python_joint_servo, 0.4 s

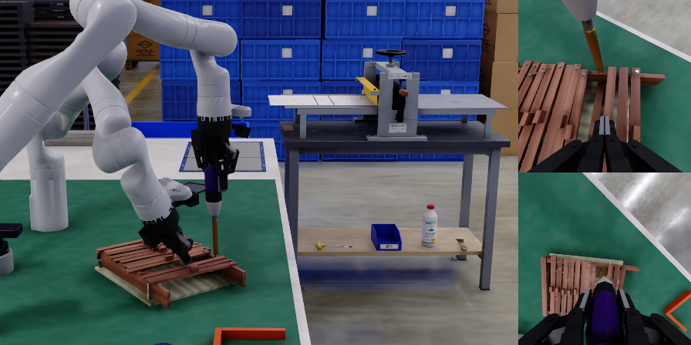R joints 14 42 -39 70 27 77 -10, 523 -28 225, 1 -1 -100, 67 -75 1, 36. L joints 56 60 -15 62 -137 -79 58, 452 -105 76, 34 41 -85, 67 -74 -9, 0. Camera 585 -1731 669, 2 97 -24, 100 -2 0
right.servo_j([0.242, 0.730, -0.686, 1.217, 0.465, 1.336, -0.172])
right.gripper.move(0.036)
left.servo_j([0.984, 1.055, -0.264, 1.079, -2.394, -1.381, 1.007])
left.gripper.move(0.000)

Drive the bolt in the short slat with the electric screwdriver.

right.servo_j([0.252, 0.740, -0.681, 1.203, 0.468, 1.354, -0.172])
right.gripper.move(0.000)
left.servo_j([0.982, 1.066, -0.264, 1.081, -2.393, -1.368, 1.005])
